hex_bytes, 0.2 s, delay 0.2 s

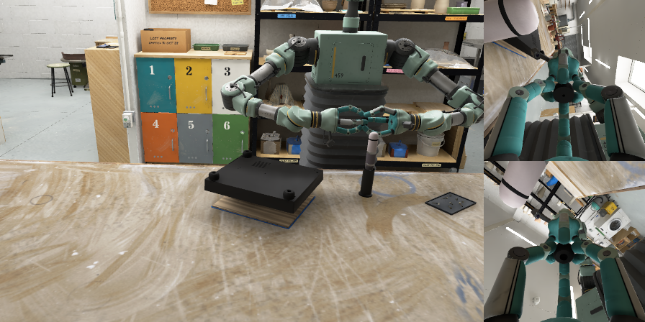R 434 402 1379, 100 1 -4, 4 17 98, 28, tips 0 -22 147, 18 11 146, -20 11 147. L 448 400 1378, -100 -1 3, 0 -94 -34, 33, tips 0 24 146, 21 -14 147, -21 -13 147. Base. Camera 641, 0 38 93, 100 -1 0

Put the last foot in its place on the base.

800800800800800800E71800800800800800800800800800800800800800800800A2F800819801800800800800800800800800800
